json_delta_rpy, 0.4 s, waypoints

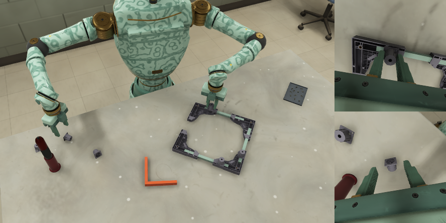R 460 -509 74, 0 0 -100, -82 57 0, 56. L 469 205 51, -1 0 -100, 61 79 -1, 26. Base. Camera 1338 -238 1086, -64 16 -75, 24 97 0

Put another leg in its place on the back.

{"right": {"position": {"x": -0.1, "y": 0.0, "z": 0.0}, "grip": 0.52}, "left": {"position": {"x": 0.0, "y": 0.9, "z": -7.9}, "rotation": {"roll": 0.0, "pitch": -0.1, "yaw": 0.0}, "grip": 0.00}}
